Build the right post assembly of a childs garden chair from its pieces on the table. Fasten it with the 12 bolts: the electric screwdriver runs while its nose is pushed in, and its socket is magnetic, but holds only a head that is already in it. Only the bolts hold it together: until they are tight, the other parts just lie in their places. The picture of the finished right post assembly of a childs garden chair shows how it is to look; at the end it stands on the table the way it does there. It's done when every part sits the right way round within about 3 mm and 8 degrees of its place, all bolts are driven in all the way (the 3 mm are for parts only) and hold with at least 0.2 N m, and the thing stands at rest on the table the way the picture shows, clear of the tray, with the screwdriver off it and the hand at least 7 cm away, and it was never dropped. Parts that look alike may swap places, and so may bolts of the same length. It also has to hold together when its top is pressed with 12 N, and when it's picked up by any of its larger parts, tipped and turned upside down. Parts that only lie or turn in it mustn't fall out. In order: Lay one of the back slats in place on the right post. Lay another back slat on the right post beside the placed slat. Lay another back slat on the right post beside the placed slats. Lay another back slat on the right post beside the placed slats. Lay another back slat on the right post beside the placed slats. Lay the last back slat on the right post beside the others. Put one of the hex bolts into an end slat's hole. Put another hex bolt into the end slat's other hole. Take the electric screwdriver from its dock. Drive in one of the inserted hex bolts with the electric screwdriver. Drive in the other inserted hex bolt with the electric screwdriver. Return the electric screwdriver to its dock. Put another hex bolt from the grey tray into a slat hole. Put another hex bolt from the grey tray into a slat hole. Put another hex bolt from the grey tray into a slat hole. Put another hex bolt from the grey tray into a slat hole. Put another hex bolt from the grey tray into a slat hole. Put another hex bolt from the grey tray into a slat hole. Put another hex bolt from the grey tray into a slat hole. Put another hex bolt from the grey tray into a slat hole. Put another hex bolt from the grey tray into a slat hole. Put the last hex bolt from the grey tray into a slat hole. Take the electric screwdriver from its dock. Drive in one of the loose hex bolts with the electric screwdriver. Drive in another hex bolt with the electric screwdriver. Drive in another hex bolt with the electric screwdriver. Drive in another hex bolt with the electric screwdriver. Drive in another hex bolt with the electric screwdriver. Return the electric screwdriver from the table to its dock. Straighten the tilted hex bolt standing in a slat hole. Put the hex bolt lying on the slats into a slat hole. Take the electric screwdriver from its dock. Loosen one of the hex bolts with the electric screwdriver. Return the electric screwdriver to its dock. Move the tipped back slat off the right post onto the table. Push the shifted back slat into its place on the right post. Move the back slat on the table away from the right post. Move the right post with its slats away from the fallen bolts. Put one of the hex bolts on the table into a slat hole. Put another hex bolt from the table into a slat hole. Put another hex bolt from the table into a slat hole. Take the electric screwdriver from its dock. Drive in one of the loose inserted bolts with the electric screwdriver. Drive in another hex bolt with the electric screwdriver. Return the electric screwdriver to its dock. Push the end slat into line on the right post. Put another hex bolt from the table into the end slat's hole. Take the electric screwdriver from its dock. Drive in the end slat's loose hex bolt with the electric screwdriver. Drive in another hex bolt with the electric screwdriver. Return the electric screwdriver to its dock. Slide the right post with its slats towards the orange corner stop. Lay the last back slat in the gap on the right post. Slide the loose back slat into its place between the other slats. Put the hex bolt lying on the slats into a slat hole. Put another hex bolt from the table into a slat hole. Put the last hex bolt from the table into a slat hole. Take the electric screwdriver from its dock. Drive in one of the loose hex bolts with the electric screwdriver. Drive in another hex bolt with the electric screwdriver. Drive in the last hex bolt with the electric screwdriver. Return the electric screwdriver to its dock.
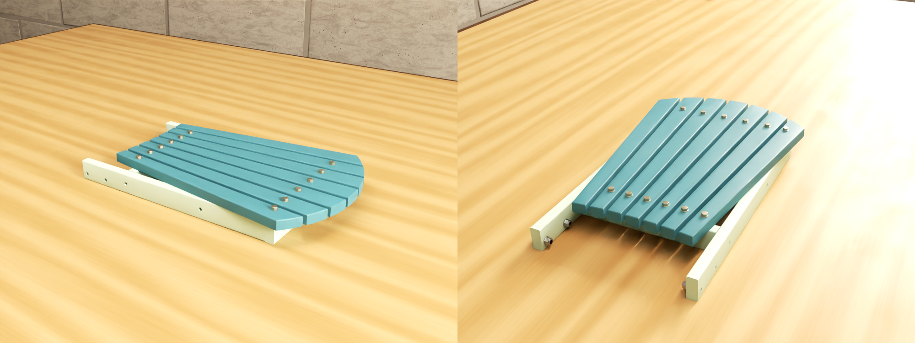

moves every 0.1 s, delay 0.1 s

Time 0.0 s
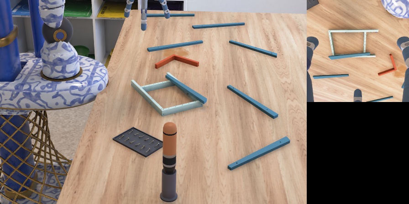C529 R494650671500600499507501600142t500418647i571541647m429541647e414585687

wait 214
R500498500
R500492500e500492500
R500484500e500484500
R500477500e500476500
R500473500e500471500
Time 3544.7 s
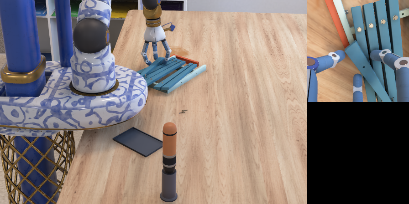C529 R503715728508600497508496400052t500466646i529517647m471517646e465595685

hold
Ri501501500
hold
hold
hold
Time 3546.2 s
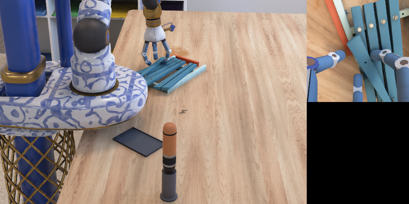C529 R503716728508600497508496400052t500466646i529517647m471517646e465595685

hold
hold
hold
hold
hold
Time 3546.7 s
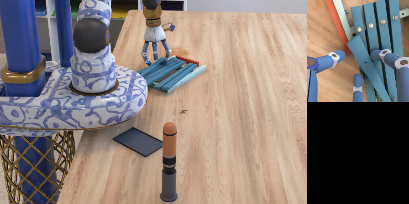C529 R503716728508600497508496400052t500466646i529517647m471517646e465595685

hold
hold
hold
hold
hold
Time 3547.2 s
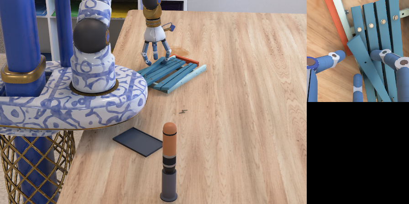C529 R503716728508600497508496400052t500466646i529517647m471517646e465595685

hold
hold
hold
Rt500501500i499500500m501500500
Ri498499500m502499500
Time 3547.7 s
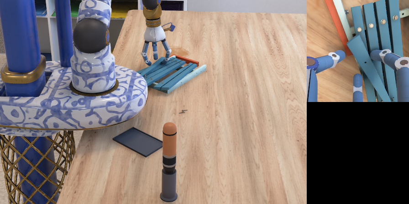C529 R503716728508600497508496400052t500466646i529517647m471517646e465595685

Rt500508498i489494497m511494497
R500499500t500517494i478488491m521488491
Rt500523491i472484485m528484486
Rt500496502i506503502m494504503
R500500500t500490505i508504504m487511507
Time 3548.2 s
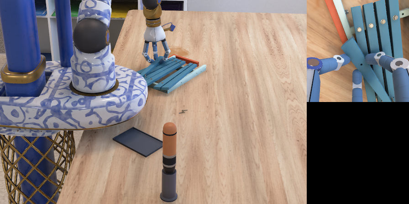C529 R503715728508600497508496400022t500480642i520512644m486504640e465595685

Rt500487505i508504504m483515508
Rt500495502i505502502m491507503
Rt500500499i502501501m499501500
Rt500502499i501500500m502498499
Rm503498499
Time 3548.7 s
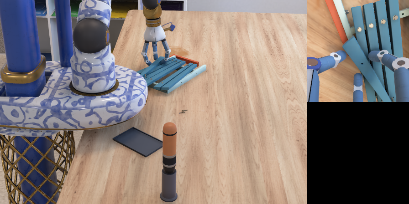C529 R503715729508600497508496400047t500469647i526515647m472517648e465595685

hold
hold
Rt500505500i495497500m505497500
Rt500511500i490494500m510494500
Rt500512500i489494500m511493500
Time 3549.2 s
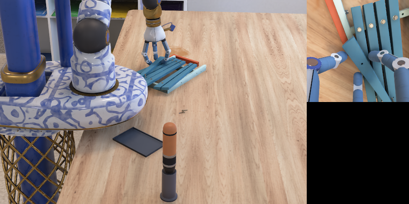C529 R503715728508600497508496400043t500471647i526515647m475515647e465595685

Rt500504500i496498499m503498499
Rt500502498i494496496m504498497
Rt500504497i491494495m506497496
hold
hold
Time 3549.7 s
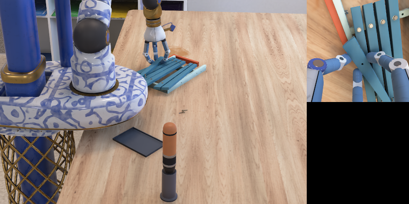C529 R503715728508600497508496400027t500479646i522513647m483509645e465595685

Rt500502499
hold
hold
hold
hold
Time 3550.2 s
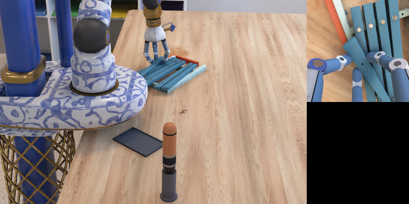C529 R503715728508600497508496400025t500480645i522513647m485507645e465595685

hold
hold
hold
Rt500503499i490494496m504499498
Rt500507496i485491492m509496495
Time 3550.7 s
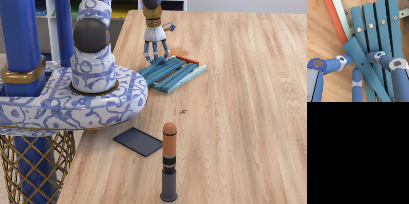C529 R503715728508600497508496400025t500480645i522513647m485507645e465595685

Rt500509496i483490491m511495494
hold
hold
hold
hold
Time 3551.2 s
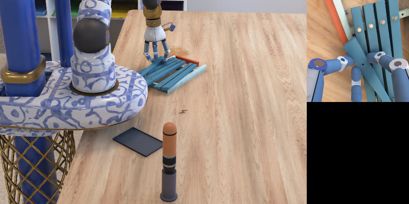C529 R503715728508600497508496400020t500483644i521513647m488503642e465595685

hold
hold
hold
hold
hold
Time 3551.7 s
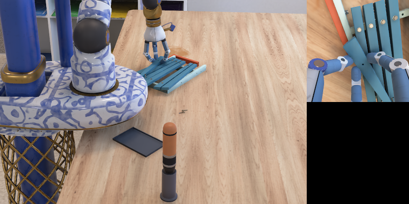C529 R503715728508600497508496400020t500483644i521513647m488503642e465595685

hold
hold
hold
hold
hold
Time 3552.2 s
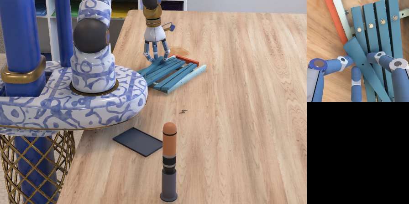C529 R503715728508600497508496400020t500483644i521513647m488503642e465595685

hold
hold
hold
hold
hold
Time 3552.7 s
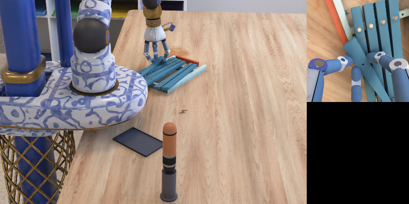C529 R503715728508600497508496400020t500483644i521513647m488503642e465595685

hold
hold
hold
hold
hold
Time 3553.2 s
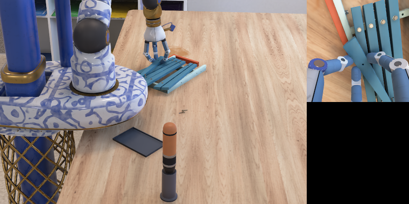C529 R503715728508600497508496400020t500483644i521513647m488503642e465595685

hold
hold
hold
hold
hold
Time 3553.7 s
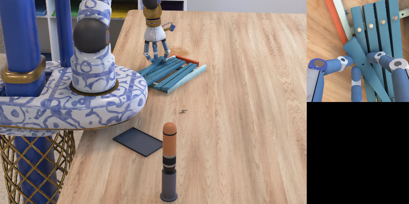C529 R503715728508600497508496400020t500483644i521513647m488503642e465595685

hold
hold
hold
hold
hold
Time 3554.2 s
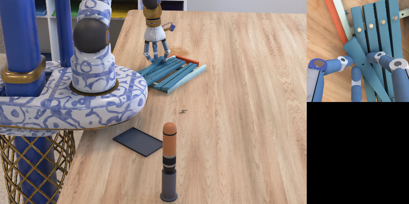C529 R503715728508600497508496400020t500483644i521513647m488503642e465595685

hold
hold
hold
hold
hold
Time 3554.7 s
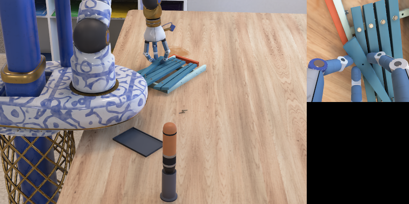C529 R503715728508600497508496400020t500483644i521513647m488503642e465595685

hold
hold
hold
hold
hold
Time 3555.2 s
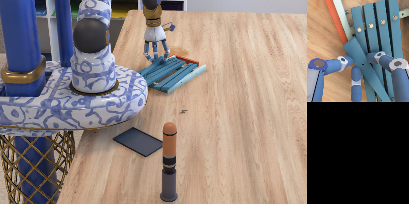C529 R503715728508600497508496400020t500483644i521513647m488503642e465595685

hold
hold
hold
hold
hold
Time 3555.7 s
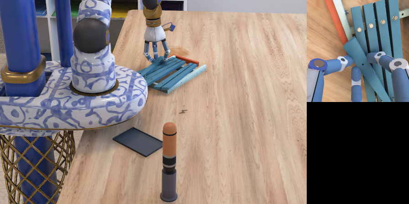C529 R503715728508600497508496400020t500483644i521513647m488503642e465595685

hold
hold
hold
hold
hold
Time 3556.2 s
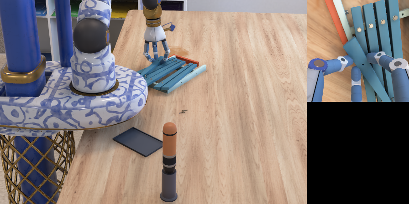C529 R503715728508600497508496400020t500483644i521513647m488503642e465595685

hold
hold
hold
Rt500505498i485490493m506500498
R500500501t500504498i486491493m505501498
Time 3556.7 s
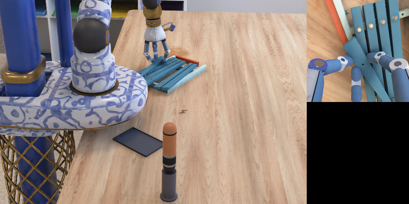C529 R503715728508600497508496400020t500483644i521513647m488503642e465595685

R501500502500500500500t500503499i486491494m504501499
R501500504i487491494
R502500505500499500500m504502499
R502500505i488492494
R502500506500499500500m503502499
